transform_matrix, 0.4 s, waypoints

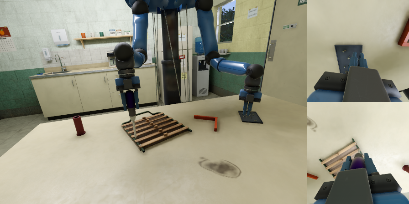R 654 -249 197, 19 4 -98, 18 -98 0, 40. L 481 344 50, -1 -5 -100, -49 -87 4, 9. Base. Camera 1224 -130 412, -94 -4 -33, -2 100 -8
right matrix: 0.964 0.182 0.192 0.654 0.178 -0.983 0.039 -0.249 0.196 -0.003 -0.981 0.197; gripper: 0.040
left matrix: 0.871 -0.491 -0.010 0.481 -0.490 -0.870 -0.045 0.344 0.014 0.044 -0.999 0.050; gripper: 0.009
base: 0.000 0.000 0.000

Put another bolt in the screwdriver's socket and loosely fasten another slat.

right matrix: 0.965 0.182 0.191 0.654 0.178 -0.983 0.039 -0.249 0.195 -0.003 -0.981 0.198; gripper: 0.030
left matrix: 0.708 -0.705 0.035 0.480 -0.705 -0.709 -0.020 0.371 0.039 -0.010 -0.999 0.039
